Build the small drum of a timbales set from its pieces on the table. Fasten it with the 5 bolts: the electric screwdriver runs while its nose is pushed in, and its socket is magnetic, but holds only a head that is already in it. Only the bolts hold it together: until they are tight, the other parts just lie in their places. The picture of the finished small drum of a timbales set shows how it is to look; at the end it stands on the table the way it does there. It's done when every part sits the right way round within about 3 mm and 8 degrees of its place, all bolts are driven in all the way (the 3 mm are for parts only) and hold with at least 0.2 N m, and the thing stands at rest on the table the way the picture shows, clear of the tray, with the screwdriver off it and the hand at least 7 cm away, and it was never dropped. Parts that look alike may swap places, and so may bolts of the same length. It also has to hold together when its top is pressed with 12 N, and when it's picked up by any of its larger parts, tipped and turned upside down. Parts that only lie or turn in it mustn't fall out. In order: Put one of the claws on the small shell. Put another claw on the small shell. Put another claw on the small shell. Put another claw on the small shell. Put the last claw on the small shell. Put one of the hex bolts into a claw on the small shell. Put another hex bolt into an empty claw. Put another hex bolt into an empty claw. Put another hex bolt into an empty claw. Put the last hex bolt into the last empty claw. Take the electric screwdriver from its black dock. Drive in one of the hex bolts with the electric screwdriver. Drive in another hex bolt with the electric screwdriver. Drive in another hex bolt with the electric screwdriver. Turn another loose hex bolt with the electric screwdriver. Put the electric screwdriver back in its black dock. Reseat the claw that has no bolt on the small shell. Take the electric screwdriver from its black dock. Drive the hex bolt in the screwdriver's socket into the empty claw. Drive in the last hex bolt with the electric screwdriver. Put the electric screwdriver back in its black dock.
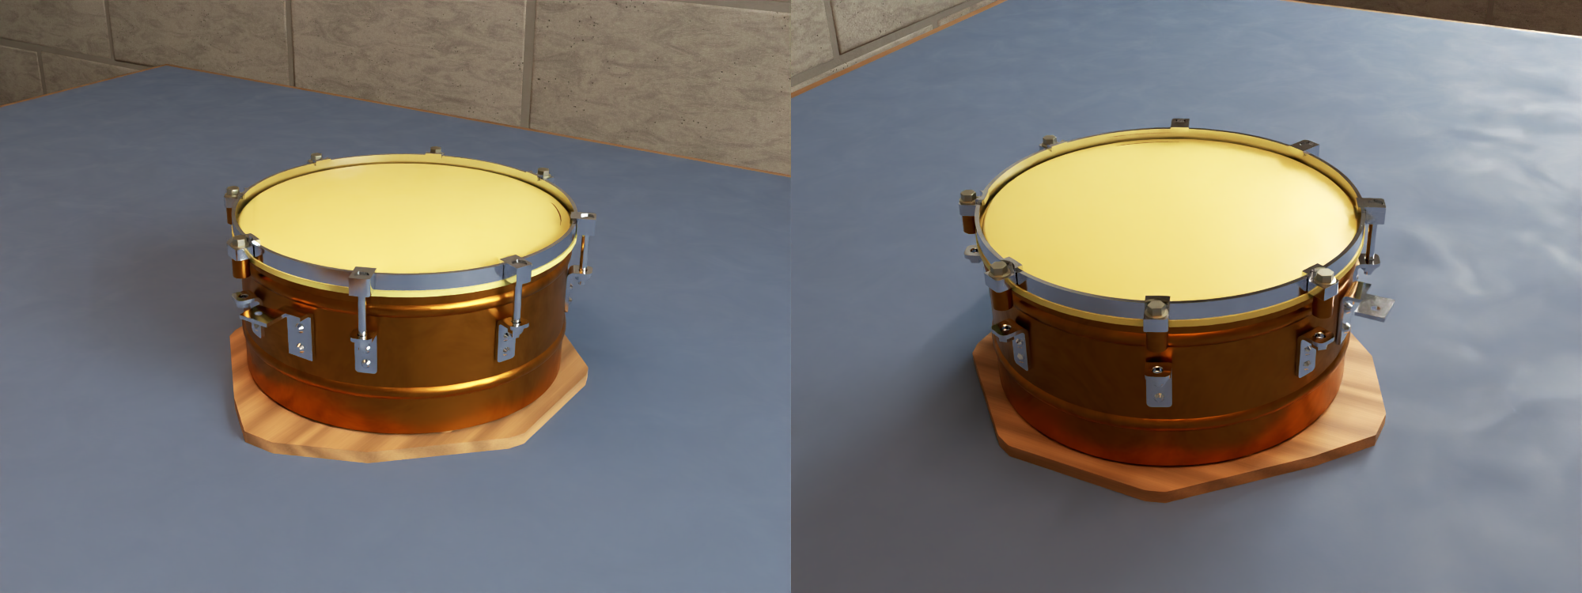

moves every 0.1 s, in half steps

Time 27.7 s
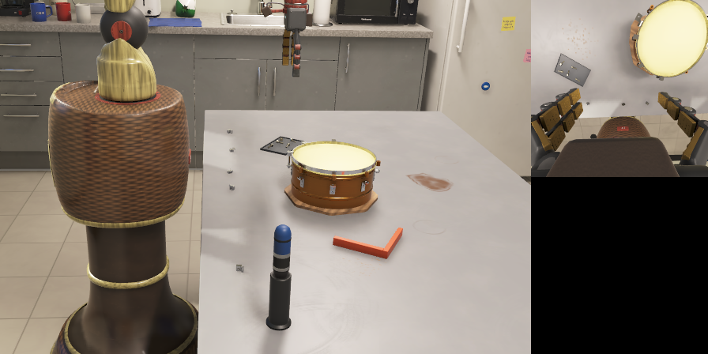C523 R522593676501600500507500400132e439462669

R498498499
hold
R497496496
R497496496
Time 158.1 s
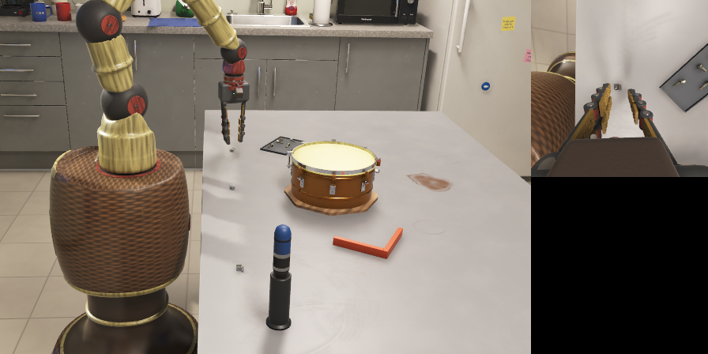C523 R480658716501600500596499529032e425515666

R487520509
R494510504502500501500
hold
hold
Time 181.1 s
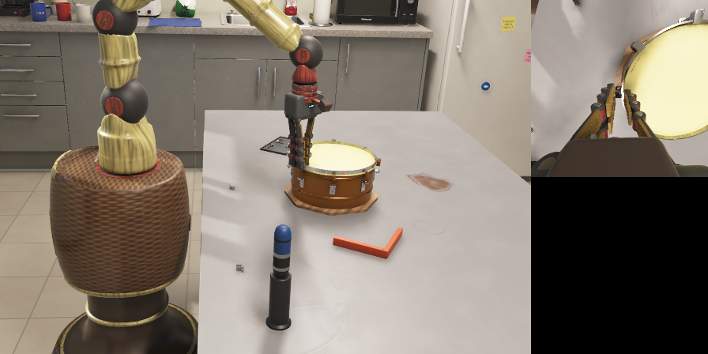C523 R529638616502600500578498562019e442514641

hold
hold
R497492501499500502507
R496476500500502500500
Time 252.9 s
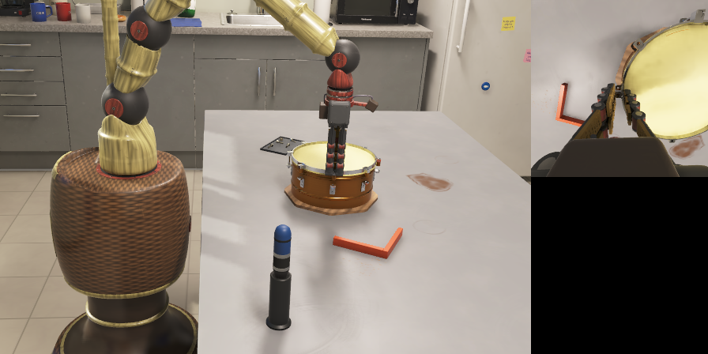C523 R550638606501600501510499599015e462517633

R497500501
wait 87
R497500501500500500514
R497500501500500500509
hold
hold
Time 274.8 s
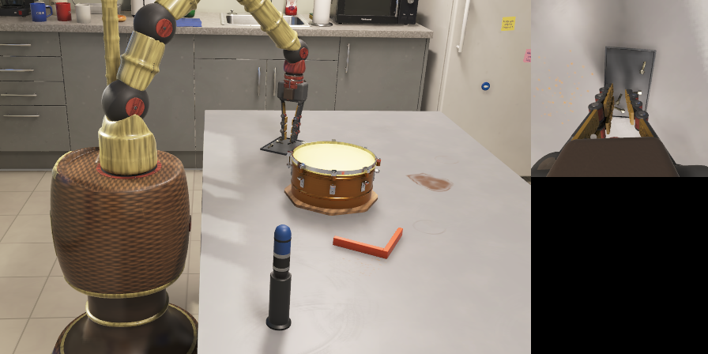C523 R526660735496600493408499538022e463526690

R504492506504516497500
R506492510506526496500
R509492513507534495500
R509494513507532495500
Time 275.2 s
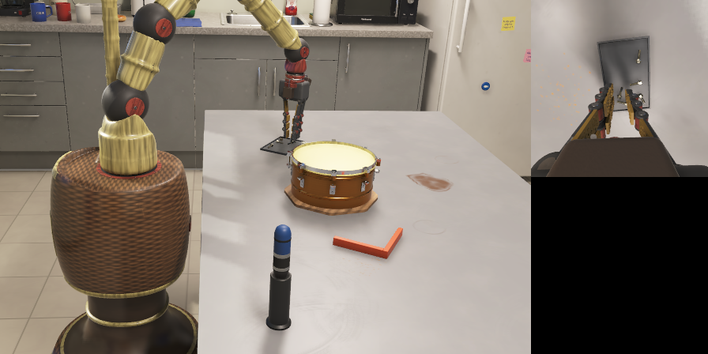C523 R528660738498600497418500557022e463525690

R508496511506524496500
R504496504503514499500
hold
R498496499
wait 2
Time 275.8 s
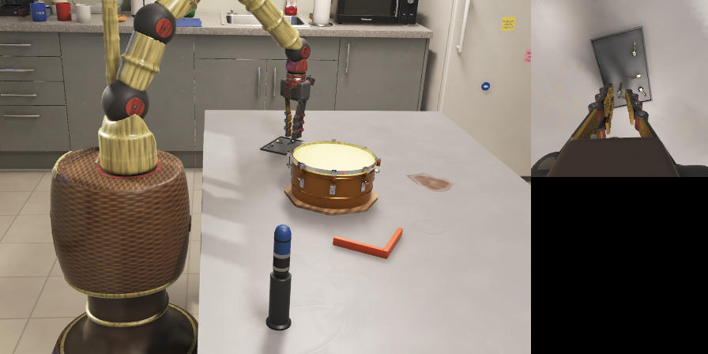C523 R529659739499600499423499563022e463526690

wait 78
R498498499501500498495
R498502499
R499506497500498500500
R499506497500498500505
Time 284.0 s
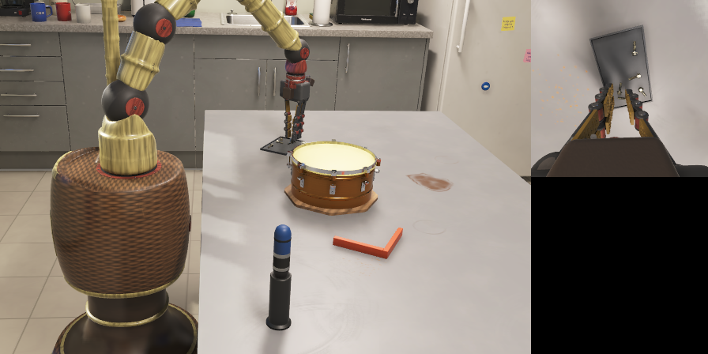C523 R529661739499600499422500563022e463526690

R498506499
R496506498500498500500
R496506498
R498506499
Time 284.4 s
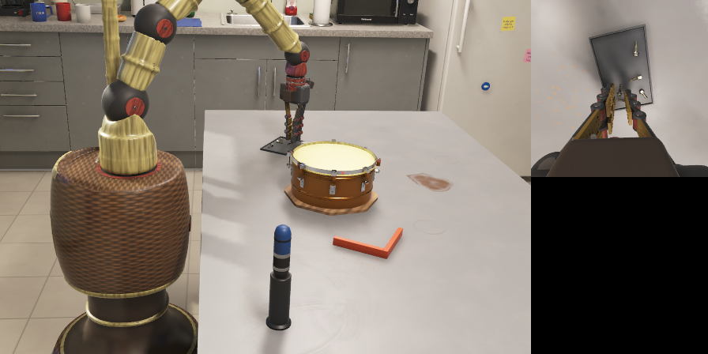C523 R529663739499600499422500562017e464527691

R499506497
R499506497
R499506497
hold
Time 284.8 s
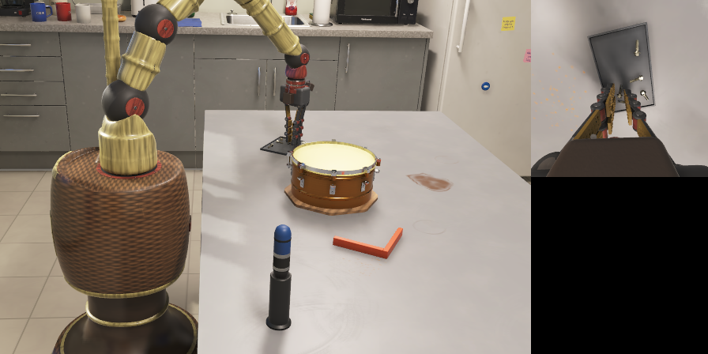C523 R529665739499600499422500562017e465528691

hold
hold
hold
hold
R502496501
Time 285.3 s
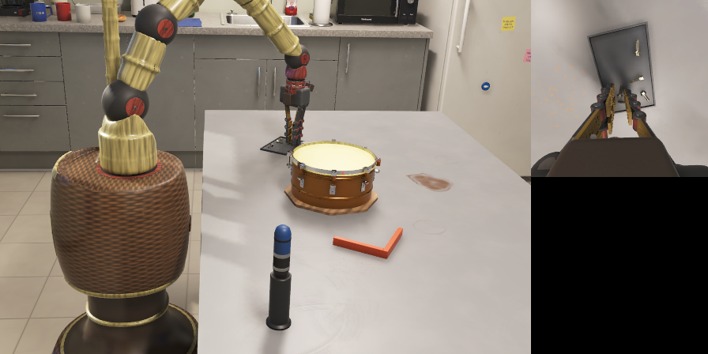C523 R529665739499600499422500562017e465528691

R507496508
R508496511
hold
hold
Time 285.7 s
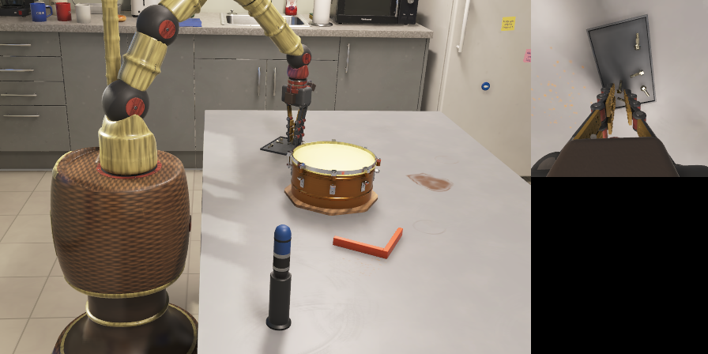C523 R531665741499600499422500562017e466529692

R499494497
hold
hold
R496496498496500504500
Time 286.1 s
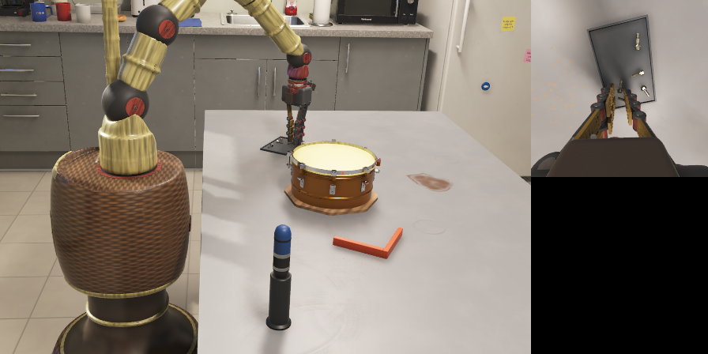C523 R531665741499600499422500562017e466529692

R496494498489500508500
R496498498490500506500
R498502499
hold
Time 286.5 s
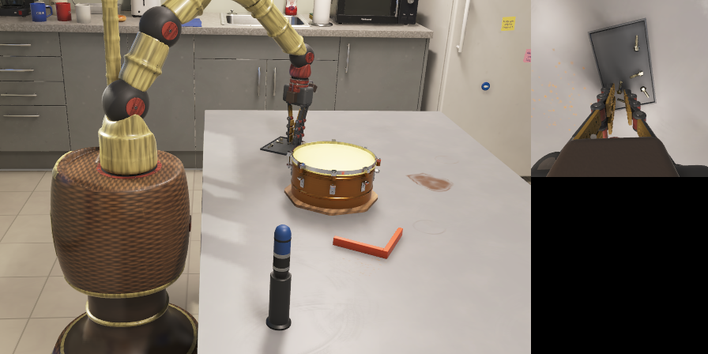C523 R531665741495600494422500562017e468531695

R497496496
hold
R498496499
hold
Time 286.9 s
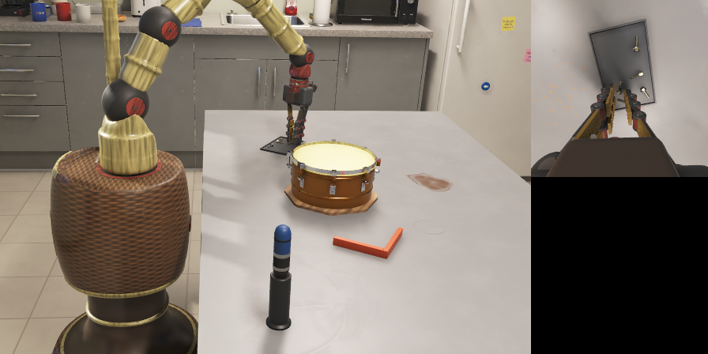C523 R530665741495600494422500562017e467531695

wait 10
R498496499500500500483
hold
hold
hold
hold
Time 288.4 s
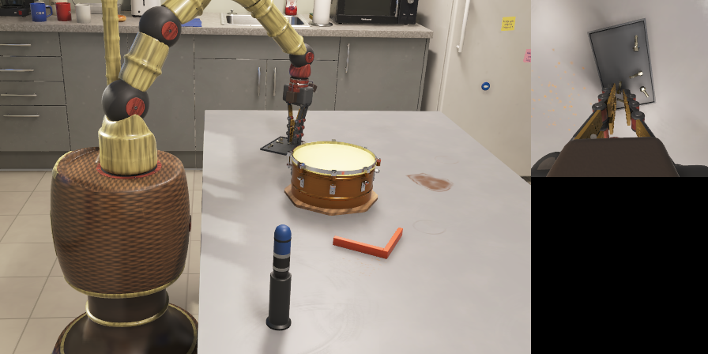C523 R530665741495600494422500562011e468531695

hold
hold
hold
hold
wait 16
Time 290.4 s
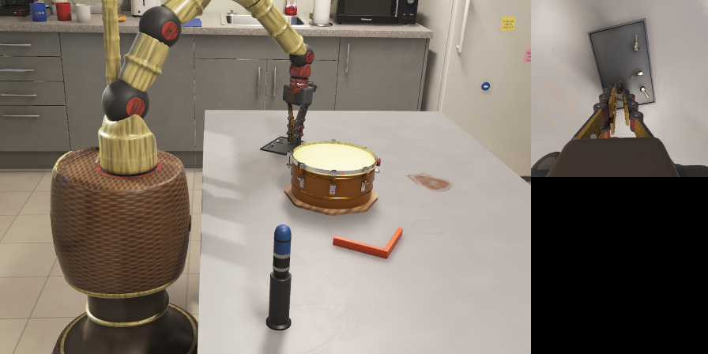C523 R530665741495600494422500562010e468531695

R498490495
R500474491
R505456482501498503500
R515446461503496508500
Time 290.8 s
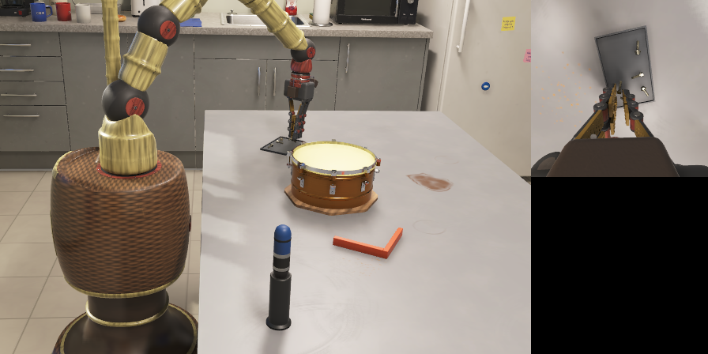C523 R531659738494600494421499561010e466529693

R525444441505494516500
R531444429511490523500
R536448424516486526500
R538448420522484527500
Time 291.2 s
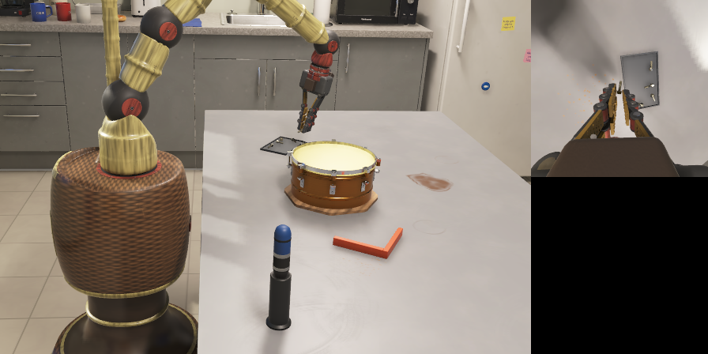C523 R539648723478597502418480553010e471527683

R539448423525482526500
R537450422529482523500
R533454425535484520500
R531458429539484515500
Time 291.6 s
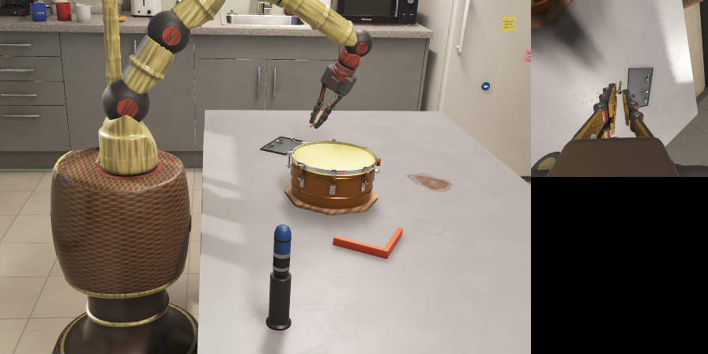C523 R547637707462590521417457535010e480530670

R531462430542484510500
R532462427546484507500
R534462423548484502500
R534464423551486497500
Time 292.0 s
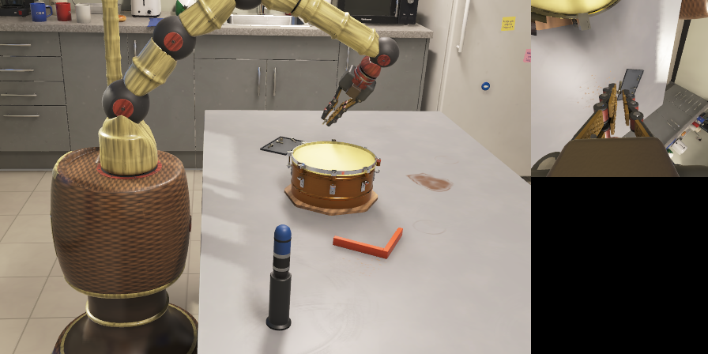C523 R555629691455578544416447508010e488535656

R534468428551488492500
R533472429551488488500
R533476429551490483500
R531482430554492478500
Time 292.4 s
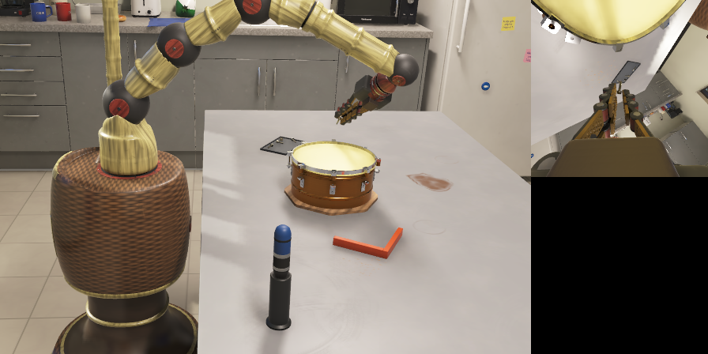C523 R563623675458561567411458482010e494542642

R530486432554494473500
R530492437552496468500
R531498439550496463500
R531506442547498459500
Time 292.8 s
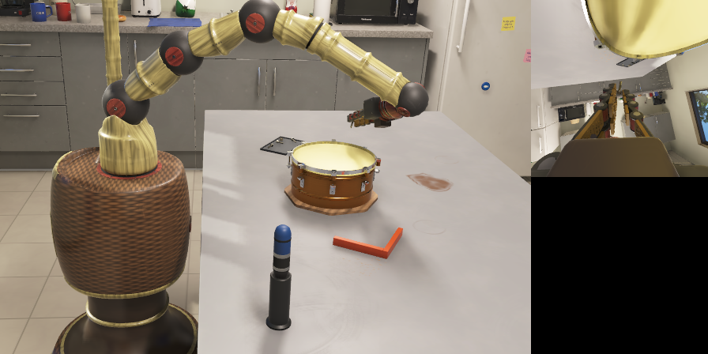C523 R569622661468541585406492468010e498551628

R531512444544500462500
R523522454535502466500
R517532466524504474500
R507532481
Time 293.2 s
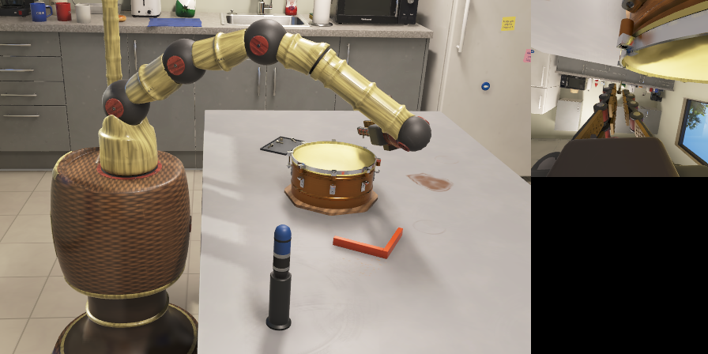C523 R575628651477527593406520471010e502562618

R501526494504500497500
hold
R497502501
R497496501
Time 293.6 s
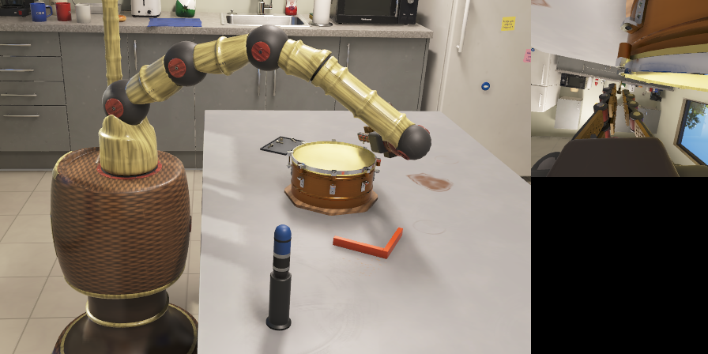C523 R575631650476526594407520471010e503566617

hold
hold
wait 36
R500504504
R502510505499500502500
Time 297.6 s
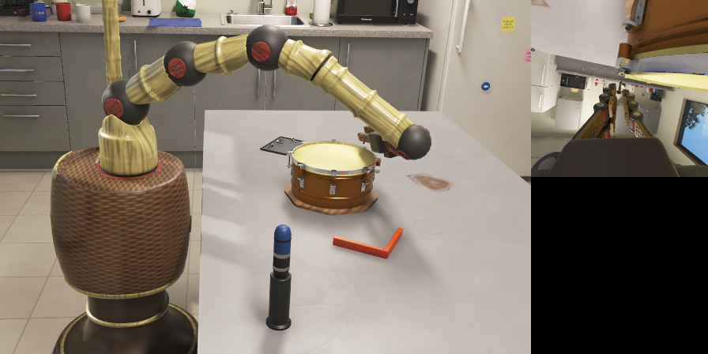C523 R575631650476526594407520471010e503566617

R500508504
R499502502
hold
hold
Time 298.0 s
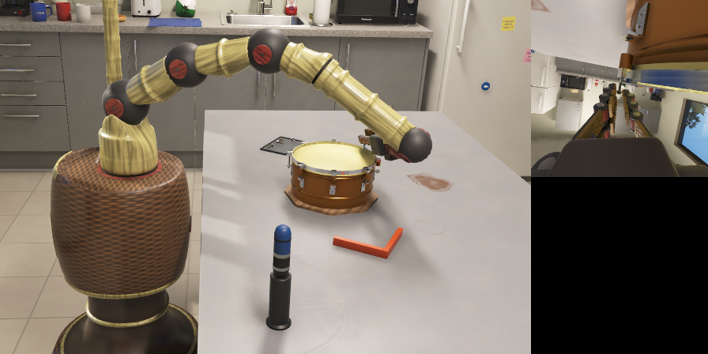C523 R575633650476526593406520471010e504567617

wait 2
R497498501
R496500500
R496502500
R496502500
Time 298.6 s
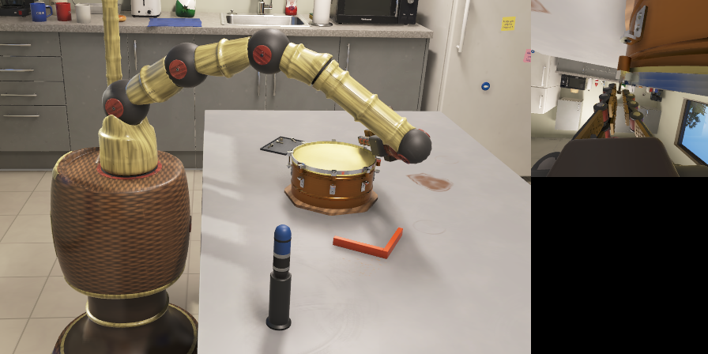C523 R575634650476526594406519471010e504568617

R496504503
R496496503
hold
R497492501
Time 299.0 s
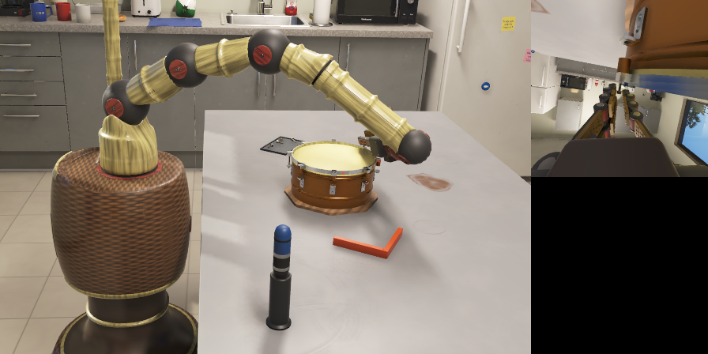C523 R575634650476526594406519471010e504568617

hold
hold
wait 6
R497496501
R497494501
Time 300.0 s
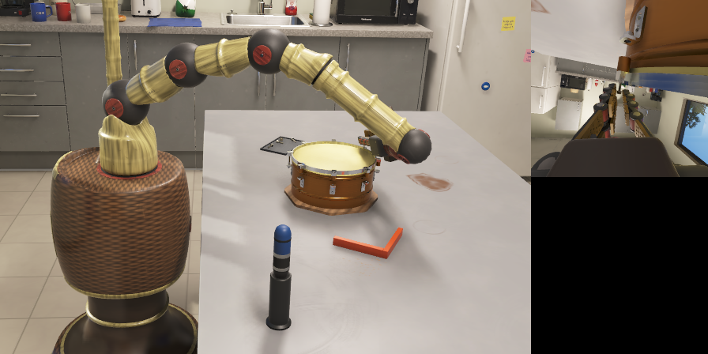C523 R575634650476526593406519471010e504568617

hold
R497498501
R497504501
R497506501
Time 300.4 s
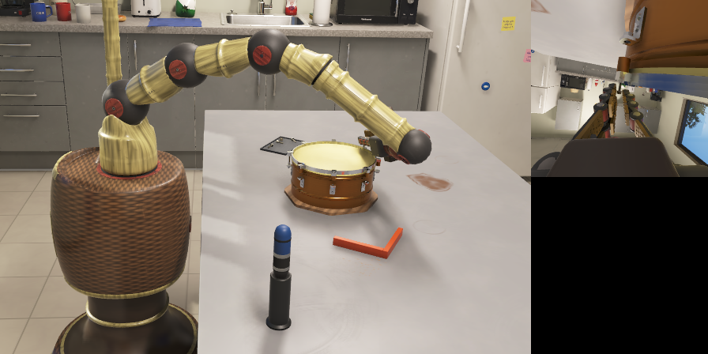C523 R575634650476526594406520471010e504568617

R497496501
hold
hold
hold
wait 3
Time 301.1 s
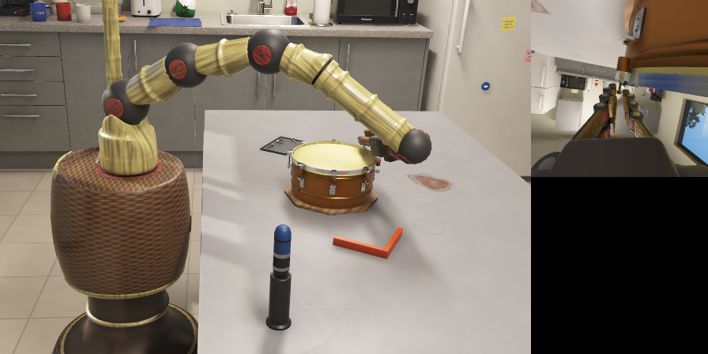C523 R575634650476526593406519471010e504568617

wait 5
R500494504
R501494507
R499496506
R498502504
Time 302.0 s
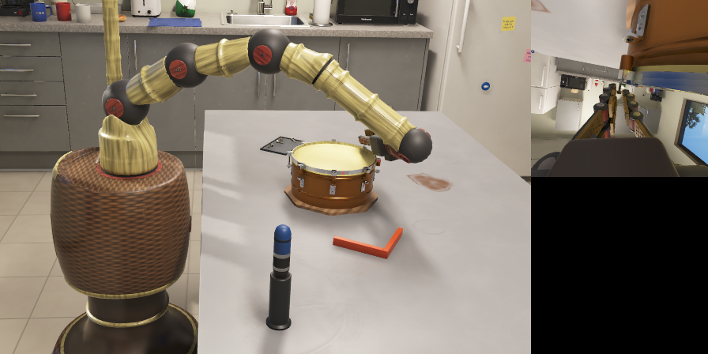C523 R576633651476526593406519471010e504568617

R496504503
R496504503
R496496503
hold
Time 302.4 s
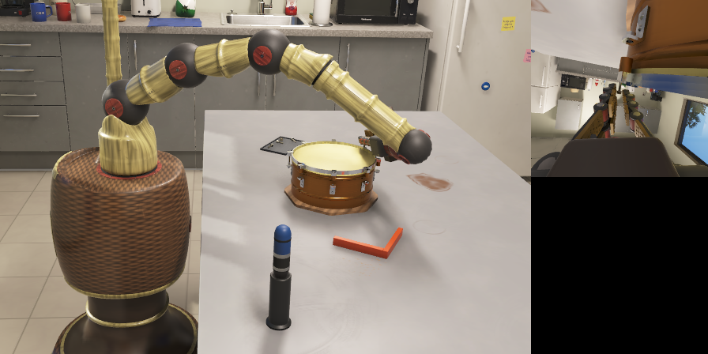C523 R576634651476526594406520471010e504568617

hold
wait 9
R497494501
R498498499
R497502501
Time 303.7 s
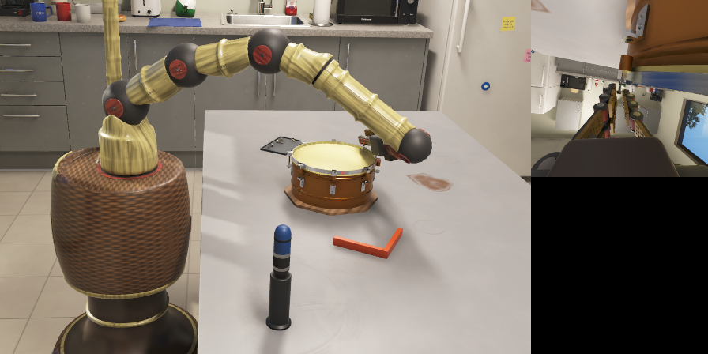C523 R576633650476526593406520471010e504568617

R496504503
R496504503
R496506503
R497508501
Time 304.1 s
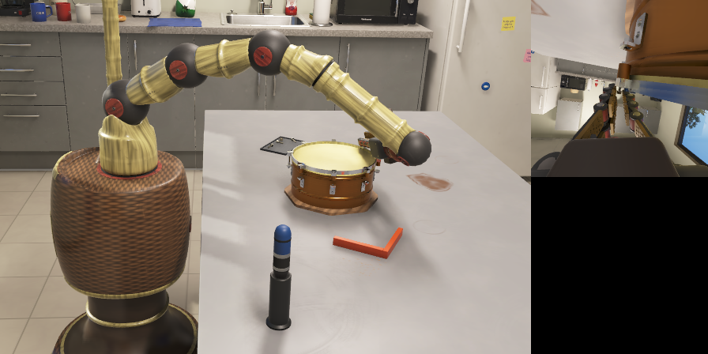C523 R575635650476526593406519471010e504569617

R497508501
R496506503
R497496501
hold
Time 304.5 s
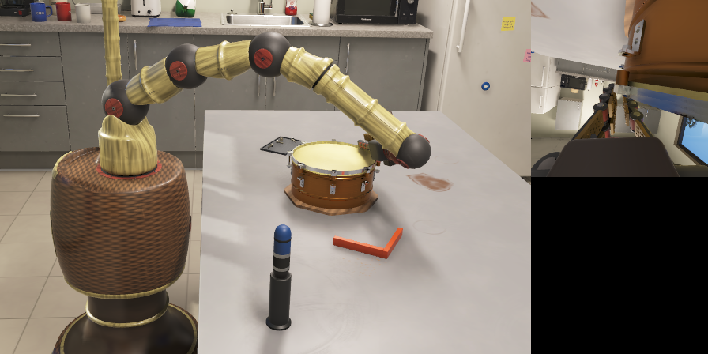C523 R575636650476526594406519471010e505570617

hold
hold
hold
hold
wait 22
